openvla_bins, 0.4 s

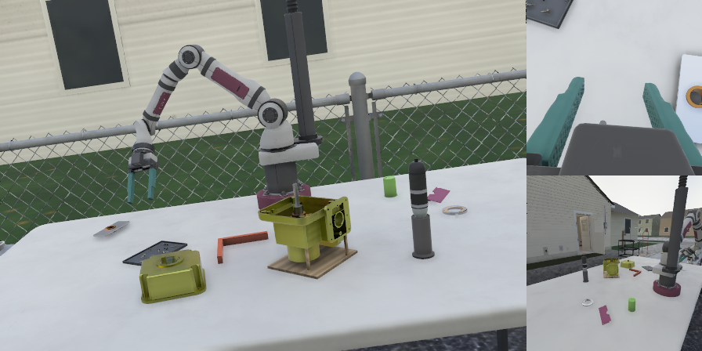R -372 67 1689, 3 91 -42, -93 19 32, 60. Camera 1258, -14 -96 -23

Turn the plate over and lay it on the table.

91 157 181 117 140 151 191
